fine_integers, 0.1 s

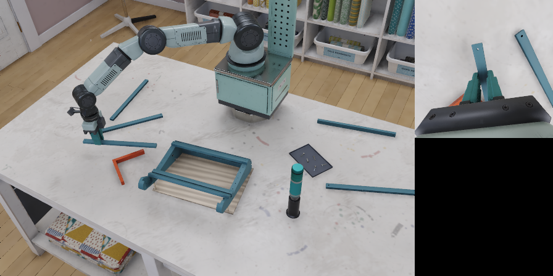R 517 -436 62, 1 0 -100, -93 -38 -1, 18. Camera 1338 677 1272, -59 -41 -69, -51 85 -7
51675,-43646,6237,-26032,17523,-66,1827

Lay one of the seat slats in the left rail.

51542,-42384,7581,-23276,21067,-89,0
